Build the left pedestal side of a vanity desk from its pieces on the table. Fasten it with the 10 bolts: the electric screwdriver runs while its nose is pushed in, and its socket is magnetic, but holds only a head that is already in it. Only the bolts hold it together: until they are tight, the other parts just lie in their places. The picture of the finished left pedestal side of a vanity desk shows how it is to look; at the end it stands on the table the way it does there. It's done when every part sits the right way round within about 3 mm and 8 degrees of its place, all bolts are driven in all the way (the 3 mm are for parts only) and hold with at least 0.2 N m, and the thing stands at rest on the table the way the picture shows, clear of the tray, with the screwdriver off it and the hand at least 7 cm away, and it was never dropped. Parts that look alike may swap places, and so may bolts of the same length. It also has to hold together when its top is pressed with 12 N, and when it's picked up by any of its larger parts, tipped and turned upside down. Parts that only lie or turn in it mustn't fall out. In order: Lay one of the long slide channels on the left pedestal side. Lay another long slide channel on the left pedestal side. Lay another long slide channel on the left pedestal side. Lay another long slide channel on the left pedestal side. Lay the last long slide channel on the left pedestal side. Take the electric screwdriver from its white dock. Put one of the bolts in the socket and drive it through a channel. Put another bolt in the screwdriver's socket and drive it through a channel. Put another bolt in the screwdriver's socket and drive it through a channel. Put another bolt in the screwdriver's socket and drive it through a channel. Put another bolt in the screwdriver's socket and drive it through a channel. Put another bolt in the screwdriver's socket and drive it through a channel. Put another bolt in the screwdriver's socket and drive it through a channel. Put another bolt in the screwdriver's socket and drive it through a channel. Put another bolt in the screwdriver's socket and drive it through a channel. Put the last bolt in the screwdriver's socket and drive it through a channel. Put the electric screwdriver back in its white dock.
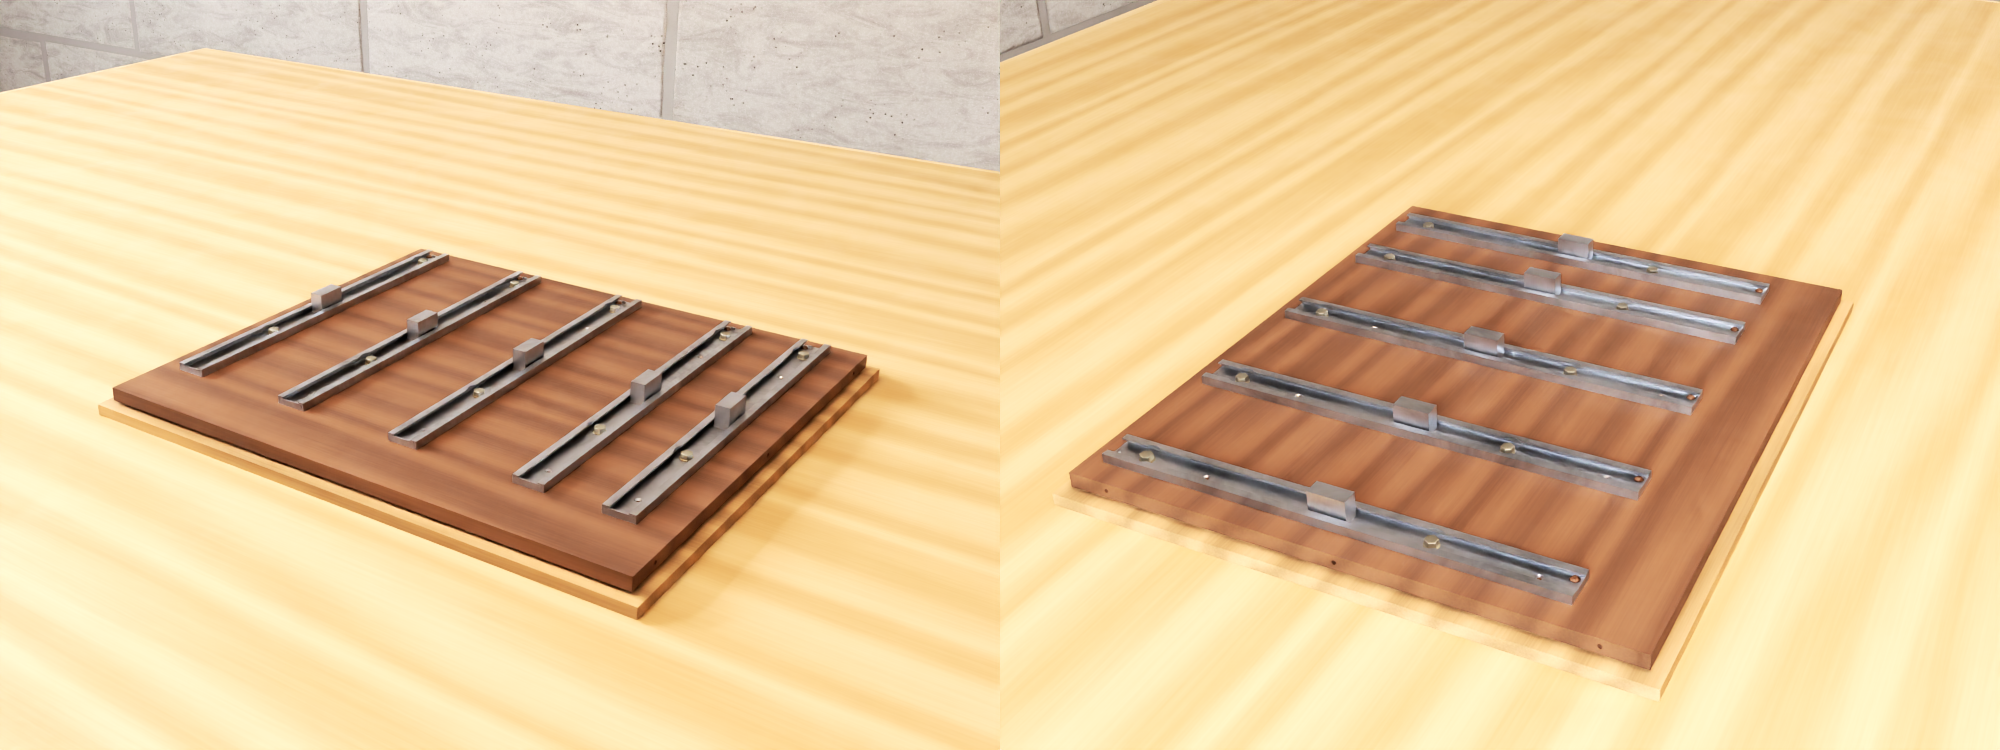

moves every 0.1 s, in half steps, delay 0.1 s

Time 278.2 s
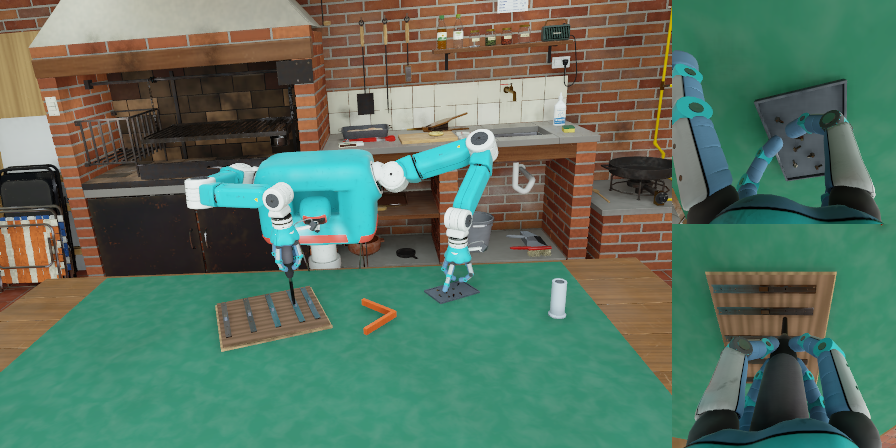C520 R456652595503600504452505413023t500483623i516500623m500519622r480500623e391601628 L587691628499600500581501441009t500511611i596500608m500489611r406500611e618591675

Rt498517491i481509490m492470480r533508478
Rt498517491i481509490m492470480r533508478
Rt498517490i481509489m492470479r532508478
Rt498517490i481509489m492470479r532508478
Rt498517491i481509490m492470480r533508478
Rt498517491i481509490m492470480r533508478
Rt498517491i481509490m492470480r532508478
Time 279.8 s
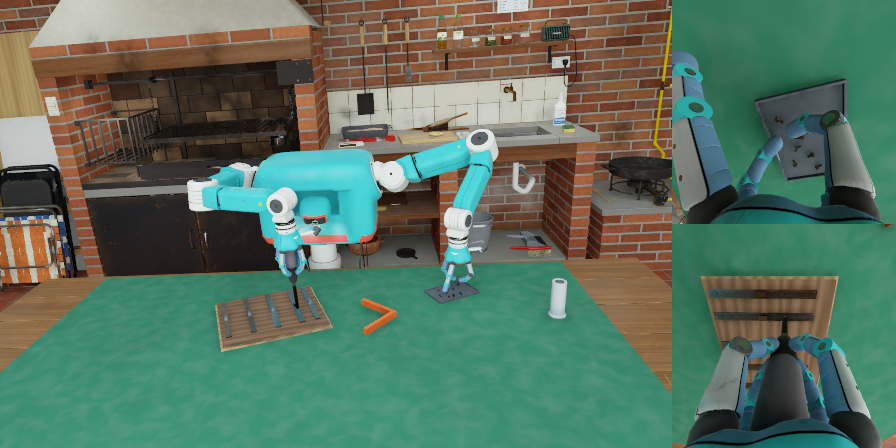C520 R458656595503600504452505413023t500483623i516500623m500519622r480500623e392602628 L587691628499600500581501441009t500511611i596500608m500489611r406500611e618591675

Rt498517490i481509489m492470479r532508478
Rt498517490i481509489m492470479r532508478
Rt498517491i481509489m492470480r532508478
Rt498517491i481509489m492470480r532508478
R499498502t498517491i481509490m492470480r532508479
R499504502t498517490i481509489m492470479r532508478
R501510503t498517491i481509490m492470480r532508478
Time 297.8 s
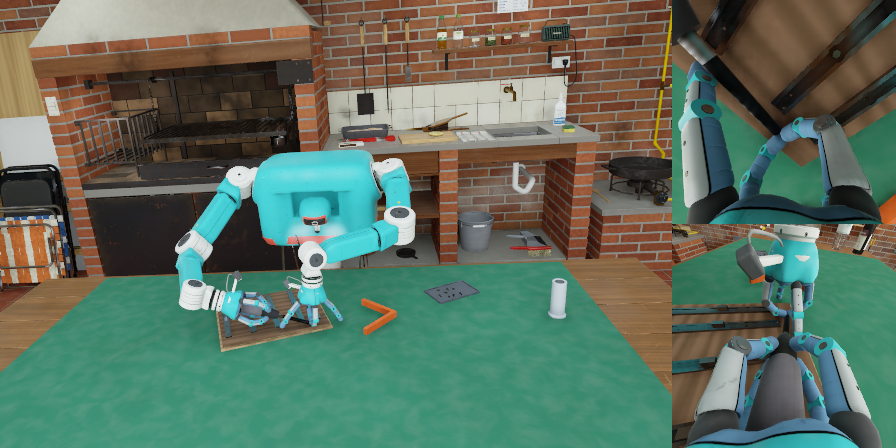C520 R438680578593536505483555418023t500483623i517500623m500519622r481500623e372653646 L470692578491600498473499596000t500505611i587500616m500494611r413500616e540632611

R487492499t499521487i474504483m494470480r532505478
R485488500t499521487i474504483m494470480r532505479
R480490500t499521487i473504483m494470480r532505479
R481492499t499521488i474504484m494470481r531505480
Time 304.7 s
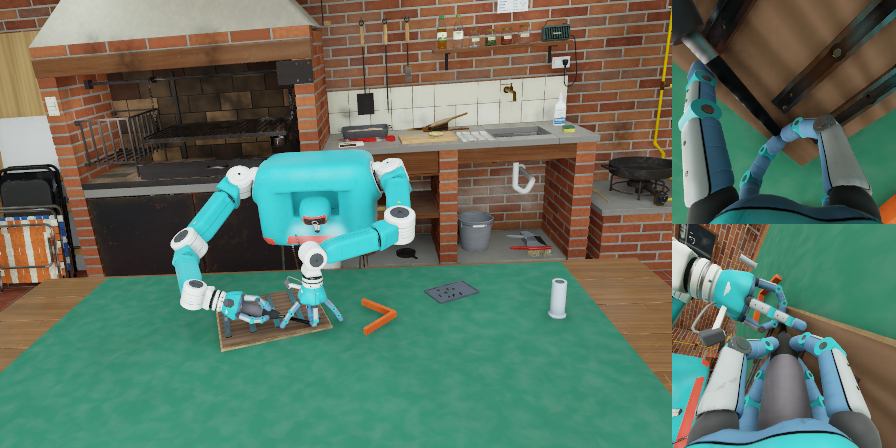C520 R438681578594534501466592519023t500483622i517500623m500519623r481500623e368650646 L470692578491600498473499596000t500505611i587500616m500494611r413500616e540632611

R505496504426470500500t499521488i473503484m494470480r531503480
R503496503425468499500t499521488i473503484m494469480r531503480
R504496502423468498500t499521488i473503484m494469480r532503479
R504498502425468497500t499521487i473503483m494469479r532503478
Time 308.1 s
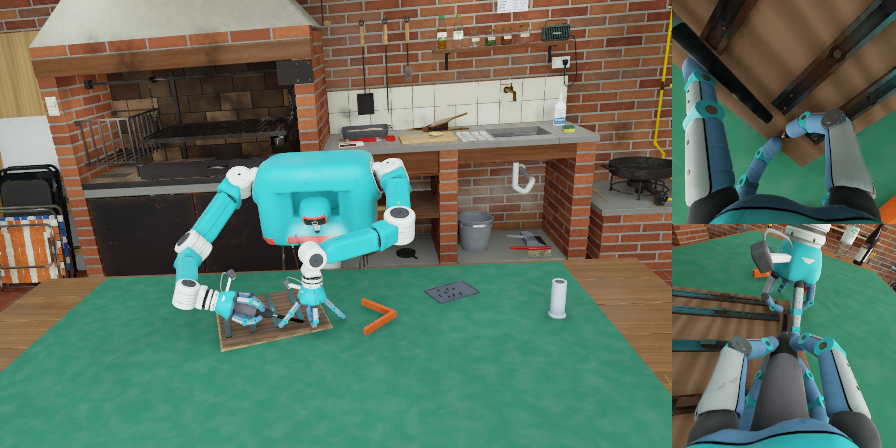C520 R433679577593536505486548414023t500483623i517500623m500519622r481500623e371652646 L470693578491600498473499596011t500513611i592500613m500488611r404500609e540632611

Rt499522487i473502483m494470480r532503479 Li503500497m500498502
Rt499522487i473502483m494470480r532503479 Li503500497
Rt499522487i473502483m494470480r532503479 Li502500498
Rt499522487i473502483m494470480r532502479
Rt499522487i473502483m494470480r532502479
Rt499522487i473502483m494470480r532502479 Li502500498
Rt499522487i473502483m494470480r532502479 Li502500498m500498501
R497494503t499522487i473502483m494470480r532502479 L501494503t500502501i502500498m500497501
R493494501t499522487i473502483m494470480r532502479 L501488503t500503501
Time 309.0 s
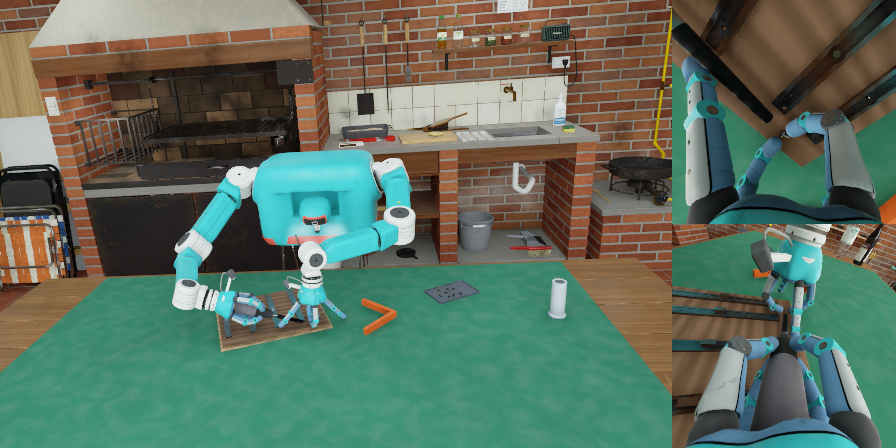C520 R433679577593536505486548414023t500483623i517500623m500519622r481500623e372652646 L470692578491600498473499596012t500513611i591500613m500487611r404500609e540632611

R490494502499500497500t499522487i473502483m494470480r532502479 L504482502t500502500m500499500
R492492503t499522487i473502483m494470480r532502479 L507478503t500500499i504500497
R496492505t499522487i473501483m495470480r532502479 L509480504m500501499
Rt499522487i473501483m495470480r532502479 L509484504
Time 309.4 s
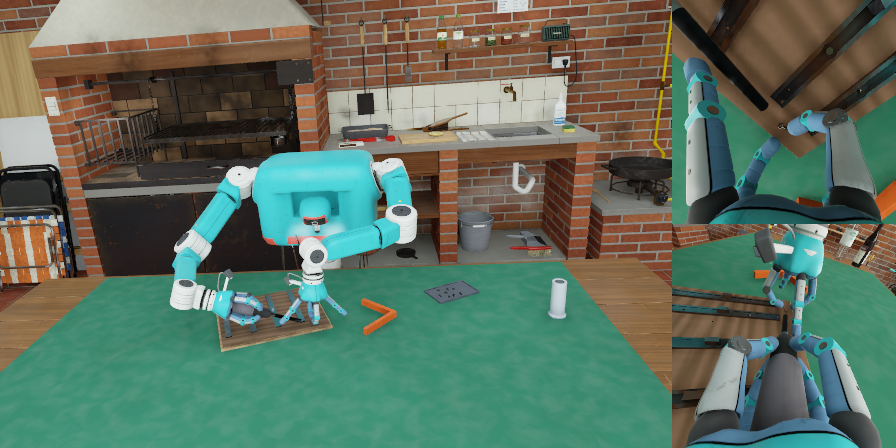C520 R432679577594535505486548413023t500483623i517500623m500519622r481500623e371652646 L471690578491600498473499596016t500515612i590500614m500485612r404500609e541631611

Rt499522487i473501483m495470480r532502479 L506490502i503500497
Rt499522487i473501483m495470480r532502479 Li503500497
Rt499522487i473501483m495470480r532502479 Li503500497
Rt499522487i473501483m495470480r532502479 Li502500498
Rt499522487i473501483m495470480r532502479
Rt499522487i473501483m495470480r532502479
Rt499522487i473501483m495470480r532502479 Li502500498
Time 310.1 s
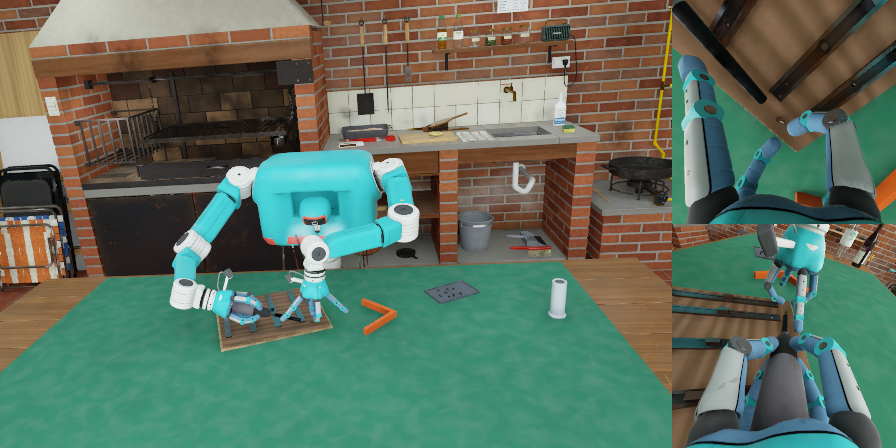C520 R432678577594535505486548413023t500483623i517500623m500519622r481500623e370652646 L472688579491600498473499596015t500514611i592500612m500486611r404500609e543630611

Rt499522487i473501483m495470480r532502479 Li504500496
Rt499522487i472501483m495470480r532502479
Rt499522487i472501483m495470480r532502479
Rt499522487i472501483m495470480r532502479
Rt499522487i473501483m495470480r531502479
Rt499522487i473501483m495470480r531502479
Rt499522487i472501483m495470481r532502479
Rt499522487i472501483m495470481r532502479
Rt499522487i472501483m495470481r532502479
Rt499522487i472501483m495470480r531502479 L499500502t500497499i504500497m500504498
Rt499522487i472501483m495470480r531502479 L496504500t500495497i501500499m500507496r503500502
Rt499522487i472501483m495470481r532502479 L494508500t500495497i497500502m500508495r506500505
Rt499522487i472501483m495470481r532502479 L494506500t500501501i503500497m500499501r499500499
Rt499522487i472501483m495470481r532502479 L496506500
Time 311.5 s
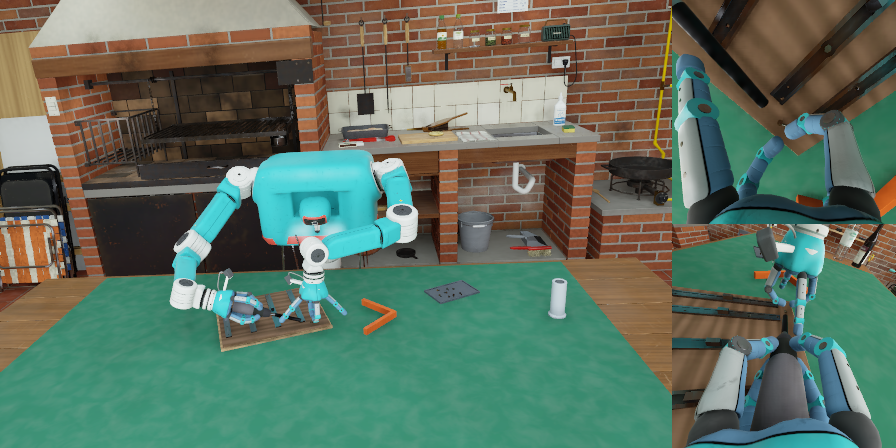C520 R432678577594535505486548413023t500483623i517500623m500519622r481500623e370652646 L471689578491600498473499596006t500510609i592500612m500491608r407500611e541631611

Rt499522487i472501483m495470481r531502480 L499506502
Rt499522487i472501483m495470481r531502480 L499506502
Rt499522487i472501483m495470481r532502479 L499506502
Rt499522487i472501483m495470481r532502479 L499506502
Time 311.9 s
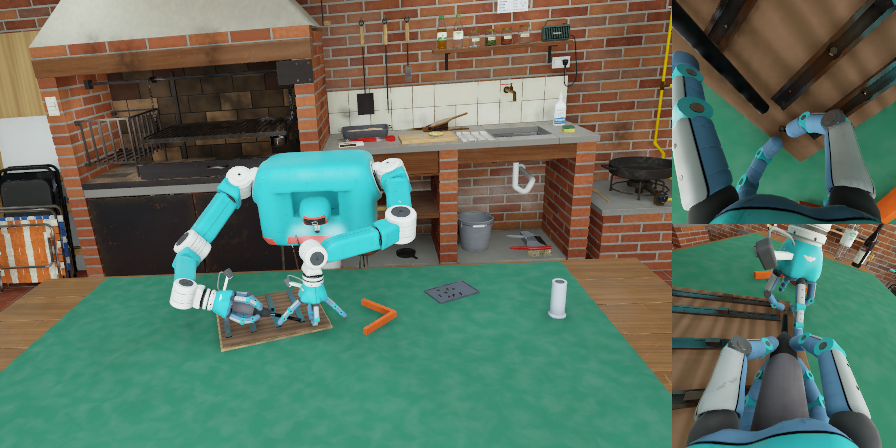C520 R432678577594535505486548413023t500483623i517500623m500519622r481500623e370652646 L471691578491600498473499596011t500513611i596500609m500488611r404500609e540632611

Rt499522487i472501483m495470481r532502479 L501506503
Rt499522487i472501483m495470481r531502480 L501506503
Rt499522487i472501483m495470481r531502480 L501496503
Rt499522487i472501483m495470481r532502479 Lm500499501
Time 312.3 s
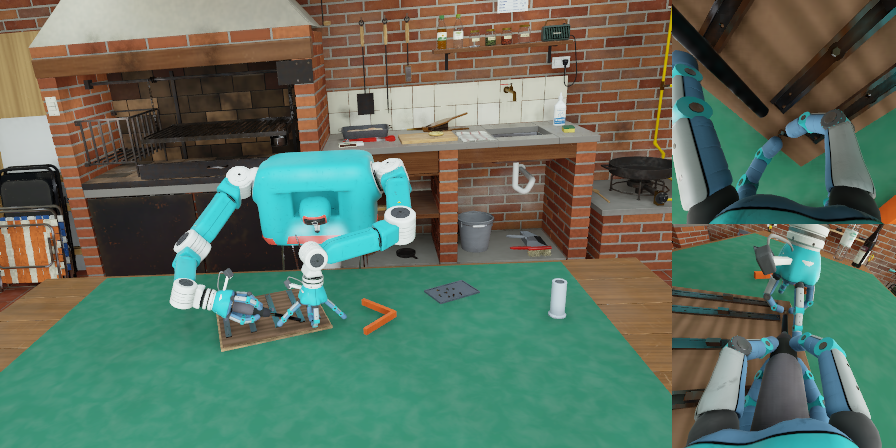C520 R432678577594535505486548413023t500483623i517500623m500519622r481500623e370652646 L470693578491600498473499596011t500512611i596500608m500488610r404500609e540632611

Rt499522487i472501483m495470481r532502479
Rt499522487i472501483m495470481r532502479
Rt499522487i472501483m495470481r531502480
Rt499522487m495470481r531501480
Rt499522487m495470481r532501479
Rt499522487m495470481r532501479 Lt500499500m500502500
Rt499522487m495471481r532501479 Lt500495500m500505500
Rt499522487m495471481r531501480 L499500502
Rt499522487m495471481r531501480 Lt500495500m500505500
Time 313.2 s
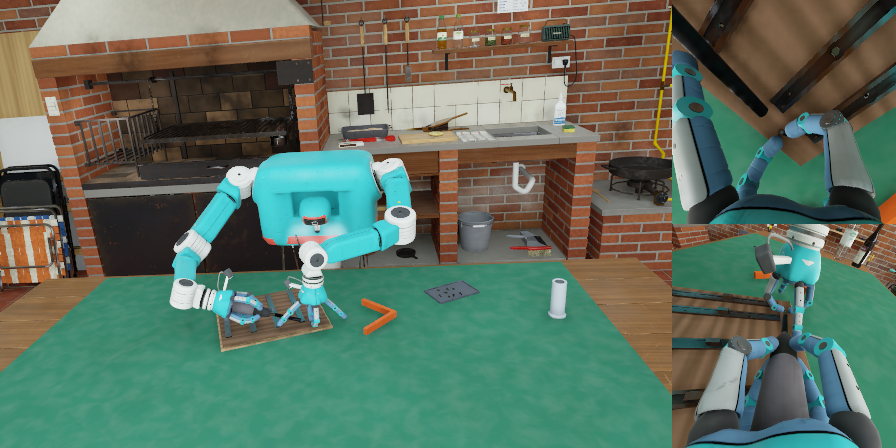C520 R432678577594535505487548413023t500483623i517500623m500519622r481500623e370652646 L471693578491600498473499596009t500511611i596500608m500489611r404500609e540632611

Rt499522487m495471481r532501479 Lt500495500m500505500
Rt499522487m495471481r532501479 Lt500496500m500505500
Rt499522487m495471481r532501479 Lt500499500m500501500
Rt499522487m495471481r531501480 Lt500499499i497500502m500502498r502500502
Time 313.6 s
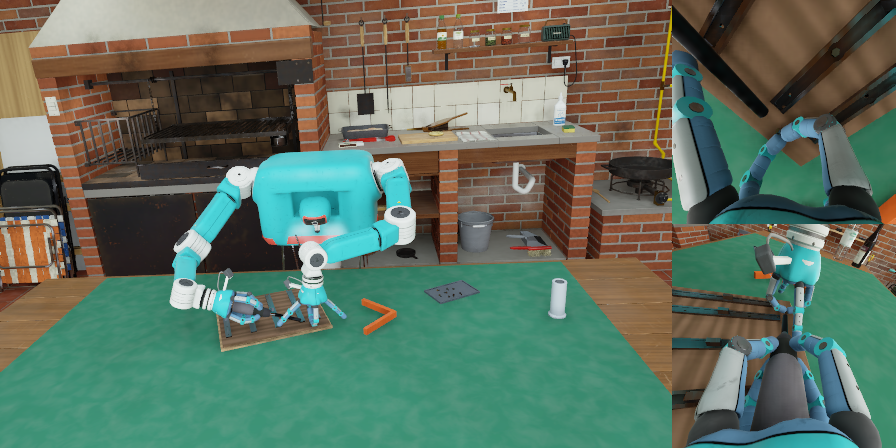C520 R432678577594535505486548413023t500483623i517500623m500519622r481500623e370652646 L470692578491600498473499596000t500505611i596500608m500494611r404500609e540632611

Rt499522487m495471481r531501480 Li496500503r504500504
Rt499522487m495471481r532501479 Li496500503r505500504
Rt499522487m495471481r532501479 L501500503
Rt499522487m495471481r532501479 Li498500502
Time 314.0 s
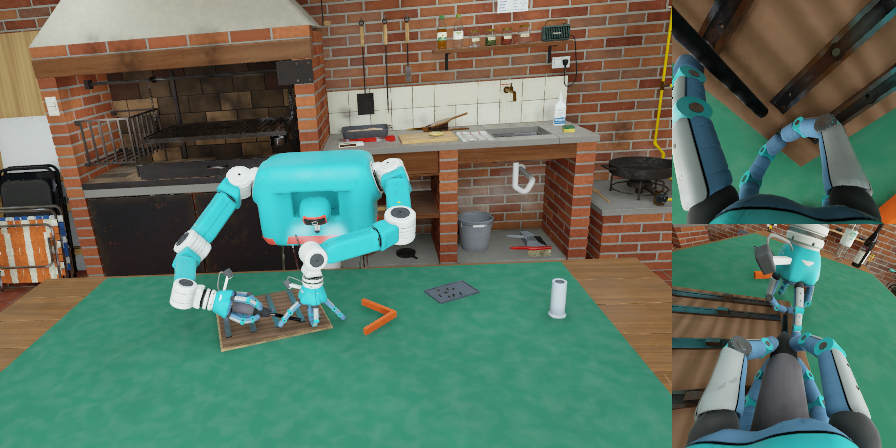C520 R432678577594535505486548413023t500483623i517500623m500519622r481500623e370652646 L470693578491600498473499596000t500505610i592500611m500494610r409500613e540632611

Rt499522486m495471480r531501479 Li498500502r503500502
Rt499522487m495471481r531501480 Li497500502r504500503e499488497
Rt499522486m495471480r532501479 Li496500503r504500503
Rt499522487m495471481r532501479 Li496500503
Rt499522487m495471481r532501479
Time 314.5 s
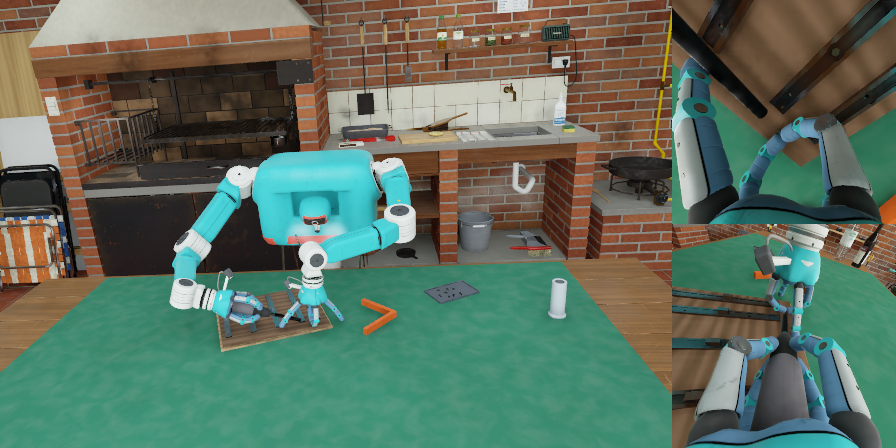C520 R432678577594535505486548413023t500483623i517500623m500519622r481500623e371652646 L470693578491600498473500596000t500505610i589500614m500494610r412500615e540630611

R504498502t499522487m495471481r531501480
R507500503t499522487m495471481r531501480
R510500502t499522486i472500482m495471481r532501479
R510500502t499522487m495471481r532501479
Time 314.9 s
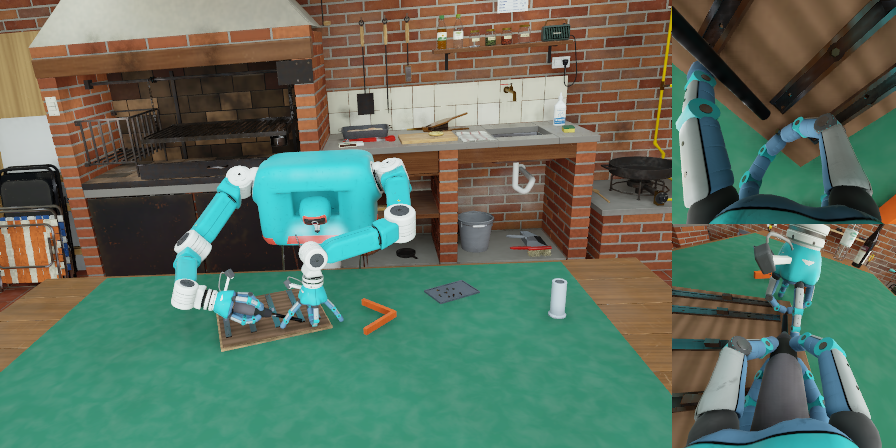C520 R433679577594535505487548413023t500483623i517500623m500519622r481500623e371652646 L470693578491600498473499596000t500505610i587500616m500494610r413500616e540631611

Rt499522486m495471481r532501479
Rt499522487m495471481r531501480
Rt499522487m495471481r531501480
Rt499522487m495471481r532501479
Rt499522487m495471481r532501479
R502496501t499522486m495471481r532501479
Rt499522486m495471481r531501479
Rt499522486m495471481r531501479
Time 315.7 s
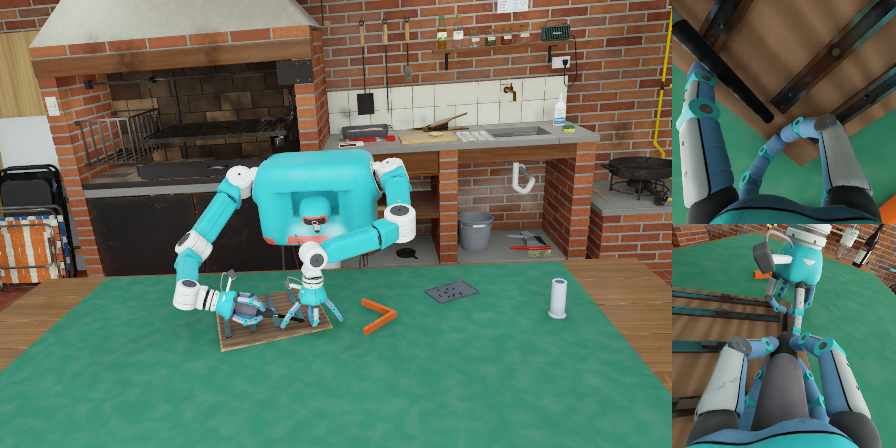C520 R434679577594535505486548413023t500483623i517500623m500519622r481500623e372653646 L470693578491600498473499596000t500505610i587500616m500494610r413500616e540631611

Rt499522487m495471481r532501479
Rt499522487m495471481r532501479
Rt499522487m495471481r532501479
Rt499522487m495471481r531501479
Rt499522487m495471481r531501479
Rt499522487m495471481
R499496502t499522487m495471481r532501479
Rt499522487m495471481r532501479
Rt499522487m495471481
Rt499522487m495471481
Rt499522487m495471481
Rt499522487m495471481
R502496501t499522487m495471481
R508498501t499522487m495471481
R514500502t499522487m495471481
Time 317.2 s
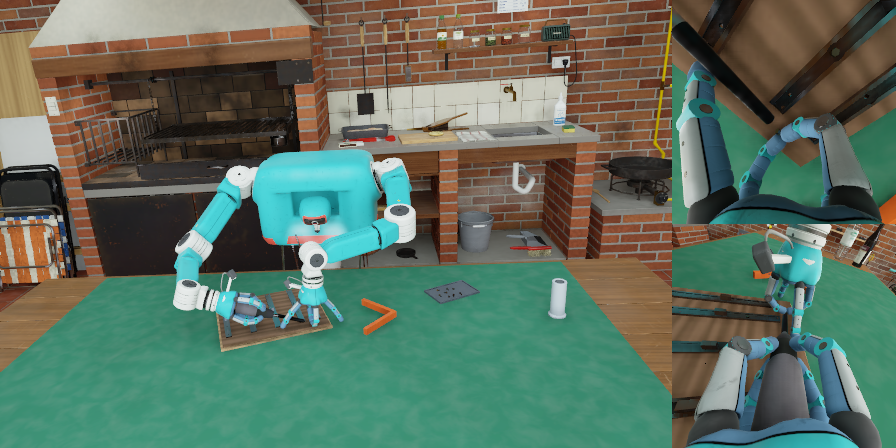C520 R434679577594535505486548413023t500483623i517500623m500519622r481500623e372653646 L470693578491600498473499596000t500505610i587500616m500494610r413500616e540631611

R514500502t499522487m495471481
R511500500t499522487m495471481
R508502501t499522487m495471481
R506502500t499522487m495471481
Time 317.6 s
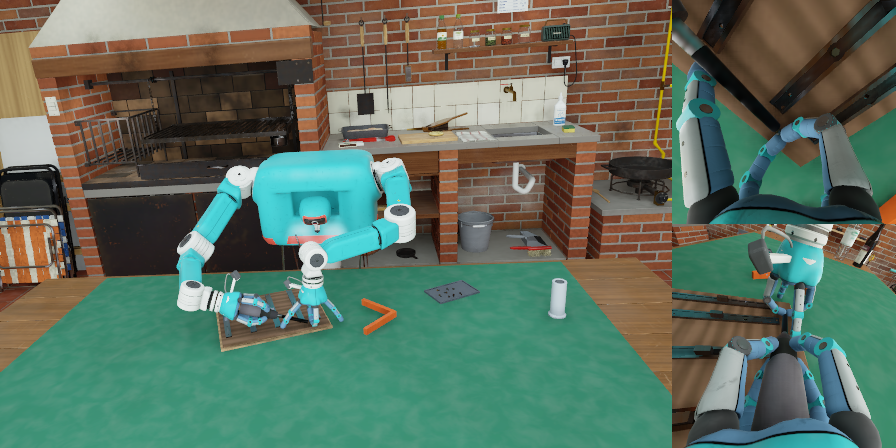C520 R437680577594535505487548413023t500483623i517500623m500519622r481500623e373653646 L470693578491600498473499596000t500505610i587500616m500494610r413500616e540631611

R506500502t499522487m495471481
R506498502t499522487m495471481
R504498502t499522487i472499482m495471481
R503496499504502502500t499522487i472499482m495471481r531500479
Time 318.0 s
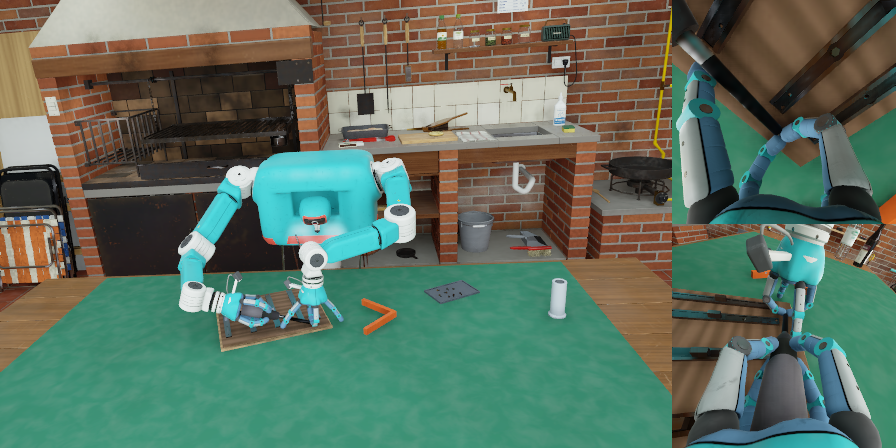C520 R438681577594535505486548413023t500483623i517500623m500519622r481500623e374654645 L470693578491600498473499596000t500505610i587500616m500494610r413500616e540631611

R503496499515506500500t499522487i472499482m495471481
R503496499528512501500t499522487i472499482m495471481
R502496501540516502500t499522487i472499482m495471481r532500479
R502496501549520501500t499522487i472499482m495471481
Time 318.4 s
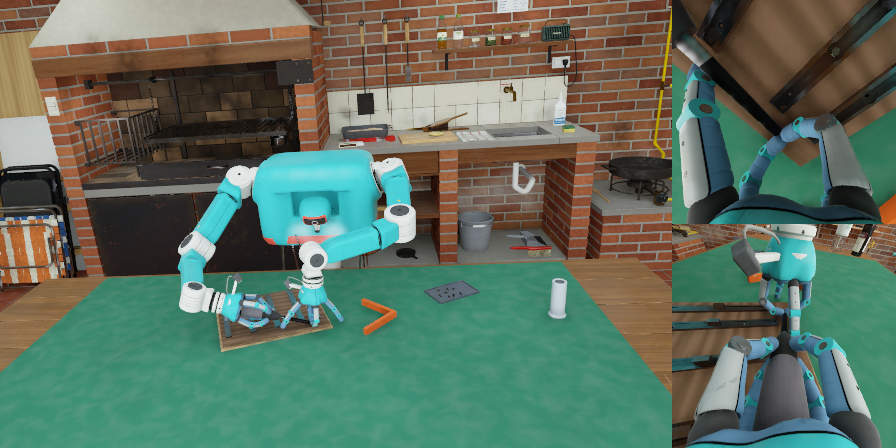C520 R438681577594535504481560423023t500483623i517500623m500519622r481500623e374654645 L470693578491600498473499596000t500505610i587500616m500494610r413500616e540631611

R502498501552522500500t499522487i472499482m495471481
R503498503551520502500t499522487i472499482m495471481
R503496503551520502500t499522487i472499482m495471481r531500479
R503496503551520502500t499522487i472499482m495471481
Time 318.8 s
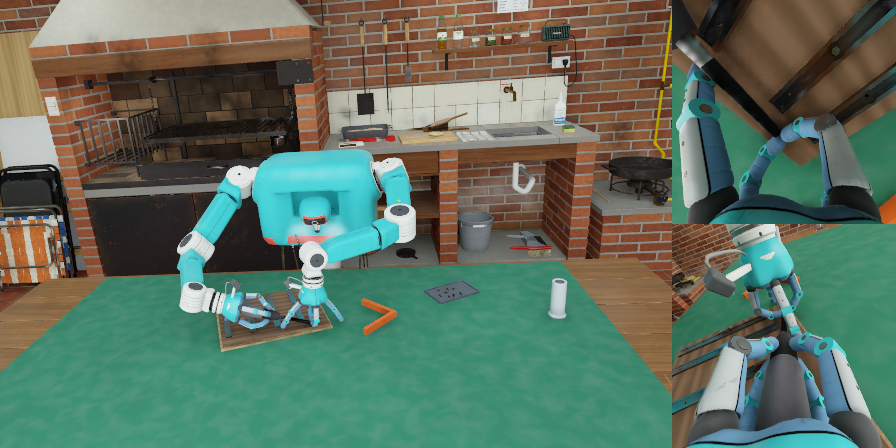C520 R438681577594534503471584455023t500483623i517500623m500519622r481500623e373653645 L471693578491600498473499596000t500505610i587500616m500494610r413500616e540631611

R501498503551522502500t499522487i472499482m495471481r532500479e488494502
R503496503551522502500t499522487i472499482m495471481r531500480
R503496503551520502500t499522487i471499482m495471481
R503496503549520501500t499522487i471499482m495471481
